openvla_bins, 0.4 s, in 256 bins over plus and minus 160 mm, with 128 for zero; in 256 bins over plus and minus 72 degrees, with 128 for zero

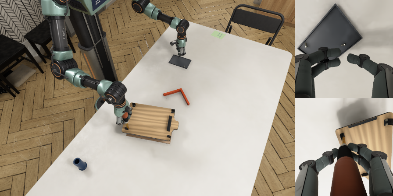R -115 108 1003, 7 57 82, 46 -75 48, 18, tips 0 -18 145, 12 16 146, -12 18 146. L 242 -337 1461, 5 55 83, -30 -79 54, 11, tips 0 15 130, 12 -14 131, -12 -14 131. Base. Camera 1088, -5 -56 -83

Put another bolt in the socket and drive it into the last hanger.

129 130 127 128 128 128 7 128 128 128 128 128 128 128 128 128 128 128 128 128 128 128 22 128 128 128 128 128 128 128 128 128 128 128 128
